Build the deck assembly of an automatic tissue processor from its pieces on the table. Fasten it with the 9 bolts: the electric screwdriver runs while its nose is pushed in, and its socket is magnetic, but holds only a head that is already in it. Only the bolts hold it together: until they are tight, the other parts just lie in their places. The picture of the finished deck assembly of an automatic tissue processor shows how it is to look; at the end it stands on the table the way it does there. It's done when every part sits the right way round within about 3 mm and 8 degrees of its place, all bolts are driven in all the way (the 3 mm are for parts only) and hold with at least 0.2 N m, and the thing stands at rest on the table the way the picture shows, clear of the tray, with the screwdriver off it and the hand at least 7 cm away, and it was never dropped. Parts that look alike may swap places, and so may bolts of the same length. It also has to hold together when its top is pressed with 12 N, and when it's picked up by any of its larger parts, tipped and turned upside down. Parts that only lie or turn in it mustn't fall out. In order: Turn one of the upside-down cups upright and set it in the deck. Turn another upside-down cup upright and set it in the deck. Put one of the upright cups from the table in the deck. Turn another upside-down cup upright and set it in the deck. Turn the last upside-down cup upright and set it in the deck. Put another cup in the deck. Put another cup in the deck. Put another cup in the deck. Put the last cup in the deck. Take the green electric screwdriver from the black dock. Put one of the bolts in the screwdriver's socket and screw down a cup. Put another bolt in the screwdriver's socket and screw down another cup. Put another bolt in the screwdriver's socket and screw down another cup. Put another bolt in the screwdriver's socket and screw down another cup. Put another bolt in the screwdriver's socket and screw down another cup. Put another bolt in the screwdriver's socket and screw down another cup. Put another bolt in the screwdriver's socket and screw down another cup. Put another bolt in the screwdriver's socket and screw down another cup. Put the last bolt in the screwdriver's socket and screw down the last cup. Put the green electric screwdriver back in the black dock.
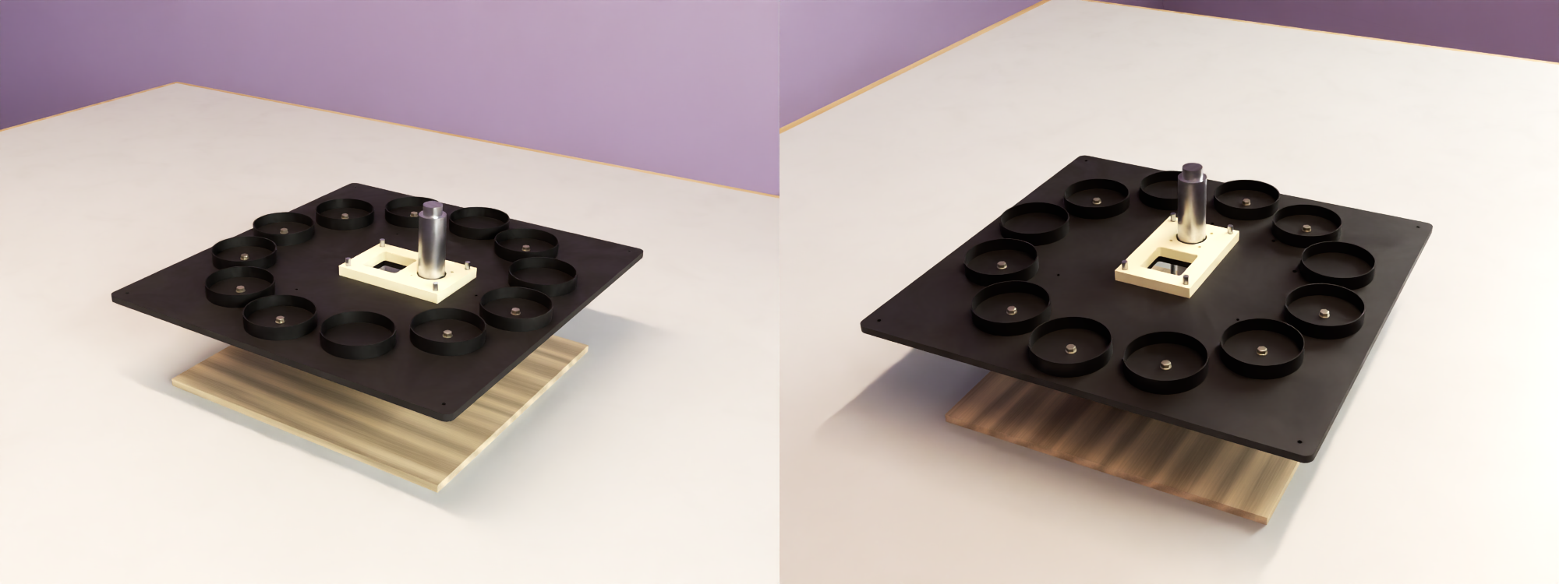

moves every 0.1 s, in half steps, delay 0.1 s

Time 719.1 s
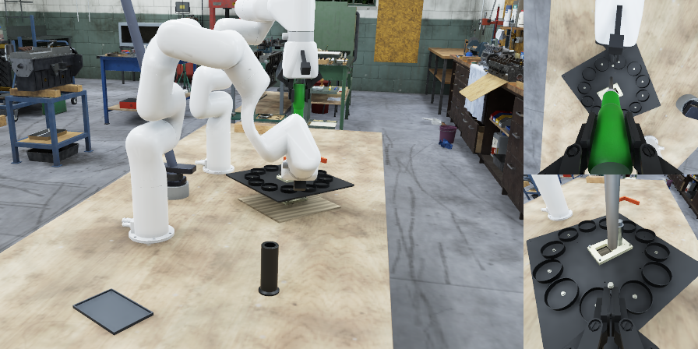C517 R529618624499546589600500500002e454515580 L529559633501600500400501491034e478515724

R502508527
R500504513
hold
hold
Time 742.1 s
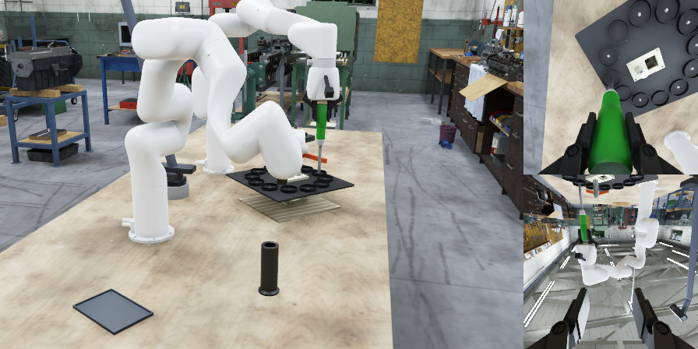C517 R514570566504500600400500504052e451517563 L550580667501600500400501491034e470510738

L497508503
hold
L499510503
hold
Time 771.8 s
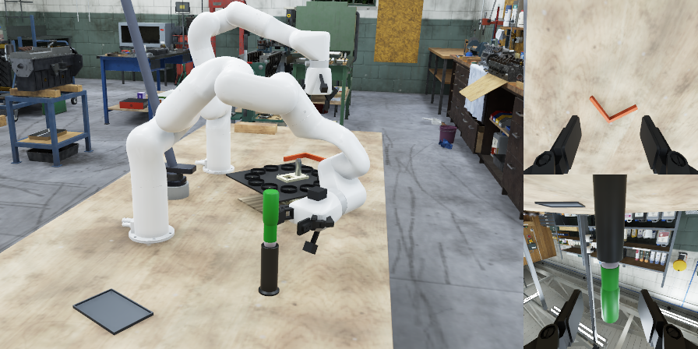C517 R516614521433500425575500433065e485540576 L556589755500600499401500487070e451510754

done
